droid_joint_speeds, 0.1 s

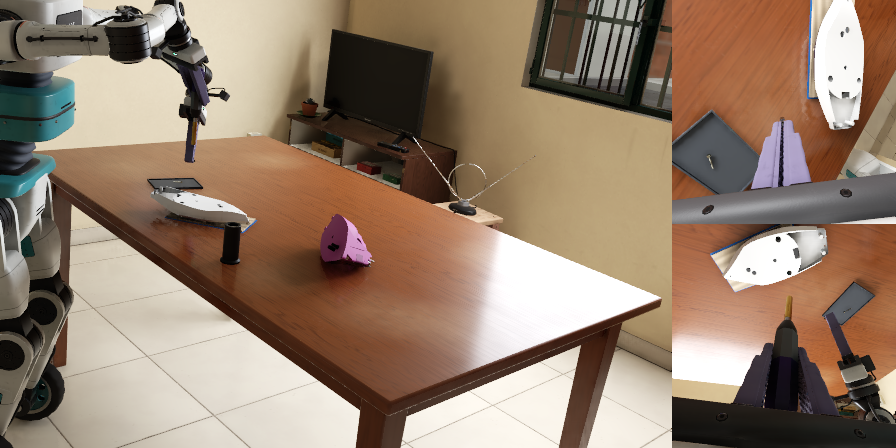R joints 97 14 -83 102 -98 71 -137, 452 113 325, 28 44 -86, -75 66 9, 29. L joints 85 73 -107 102 -68 57 14, 410 287 111, 1 -46 -89, -6 -88 46, 2. Torso joints 402. Base. Camera 732 -1980 726, 5 95 -32, 99 -2 12

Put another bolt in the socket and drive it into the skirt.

[0.06, -0.68, -0.05, -0.80, 0.12, 0.06, -0.53, 0.85, -0.35, 0.05, 0.24, -0.20, 0.67, -0.22, -1.64, 1.00, 0.000, 0.000, 0.000, 0.00]
